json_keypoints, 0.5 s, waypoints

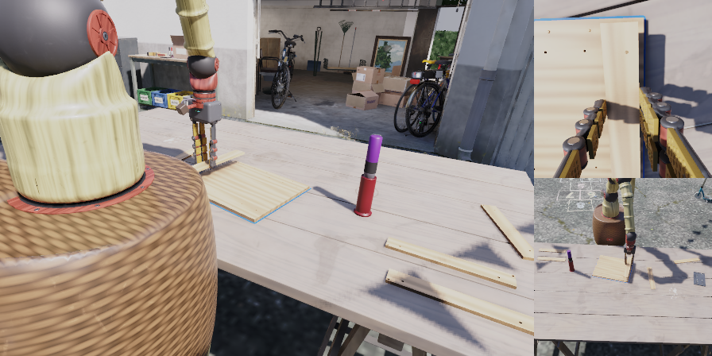R 539 180 71, 0 1 -100, 18 98 1, 37. Base. Camera -223 -411 437, 82 41 -41, 46 -89 4
{"arm": {"points": [538.4, 179.5, 191.3, 533.9, 152.1, 71.1, 543.9, 208.4, 71.5]}, "base": [0.0, 0.0, 0.000]}

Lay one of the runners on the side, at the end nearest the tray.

{"arm": {"points": [537.9, 175.4, 166.7, 533.6, 150.2, 46.8, 543.0, 200.1, 46.7]}}
